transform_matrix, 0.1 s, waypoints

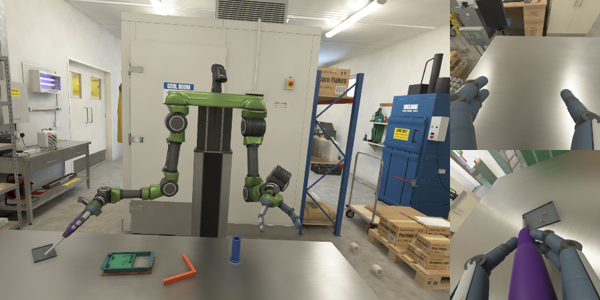R 400 -630 847, 75 -42 -52, -66 -59 -47, 18, tips 0 -18 144, 12 16 146, -12 19 146. L 633 264 1013, 78 16 -60, 9 -99 -14, 118, tips 0 68 145, 12 -67 146, -12 -67 147. Base. Camera 1473 0 1433, -98 5 -17, 4 100 6
right matrix: 0.108 -0.658 0.745 0.400 -0.693 -0.587 -0.418 -0.630 0.712 -0.472 -0.520 0.847; gripper: 0.018; thumb: 0.000 -0.018 0.144; index: 0.012 0.016 0.146; middle: -0.012 0.019 0.146
left matrix: 0.616 0.093 0.782 0.633 -0.053 -0.986 0.158 0.264 0.786 -0.139 -0.603 1.013; gripper: 0.118; thumb: 0.000 0.068 0.145; index: 0.012 -0.067 0.146; middle: -0.012 -0.067 0.147
base: 0.000 0.000 0.000

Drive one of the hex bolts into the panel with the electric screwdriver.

right matrix: 0.117 -0.660 0.742 0.404 -0.685 -0.595 -0.421 -0.634 0.719 -0.459 -0.521 0.843; gripper: 0.004; thumb: 0.000 0.008 0.132; index: 0.012 -0.005 0.136; middle: -0.012 -0.006 0.135
left matrix: 0.616 0.086 0.783 0.633 -0.052 -0.987 0.149 0.264 0.786 -0.133 -0.604 1.013; index: 0.012 -0.065 0.146; middle: -0.012 -0.065 0.147
